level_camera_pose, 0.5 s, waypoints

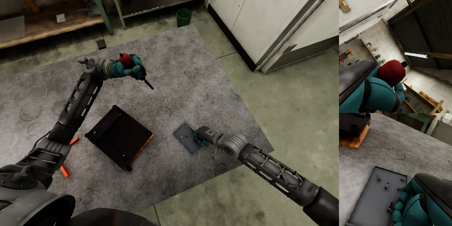R 144 737 133, -19 97 -16, -53 4 85, 0, tips 18 40 105, 19 53 107, 7 45 63, -10 43 56. L -90 366 257, 56 -17 -81, -75 31 -59, 0, tips 35 -62 103, 20 -36 70, 5 -35 69, -9 -31 64. Base. Camera 735, 0 93 36, 100 0 0
R536684283481597484447504585000t500500500i500500500m500500500r500500500 L478592314556483419425531441000t500500500i500500500m500500500r500500500 B500500500

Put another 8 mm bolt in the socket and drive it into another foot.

R536681283481597484448504585001t501504498i500497498m500499501r500500501 L478591314556484419425531442000t500499500i501490485m501492489r500490491
